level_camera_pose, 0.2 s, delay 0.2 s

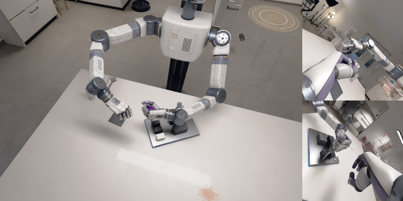R -122 807 441, 16 96 -23, 87 -25 -43, 4, tips 17 33 107, 18 61 108, 6 43 74, -10 40 66, -21 39 60. L -29 789 525, -68 -4 73, 72 15 68, 0, tips 39 -66 101, 20 -37 73, 6 -36 73, -9 -32 71, -24 -36 71. Base. Camera 1784, 2 83 56, 100 -2 0
R470702360516596477587475457004t500500500i500500500m500500500r500500500l500500500 L493697381432496573572515568000t500500500i500500500m500500500r500500500l500500500 B500500500

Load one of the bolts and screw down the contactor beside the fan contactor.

Rm500501500 Lt495499500i501495478m501495478r500491476l503497475
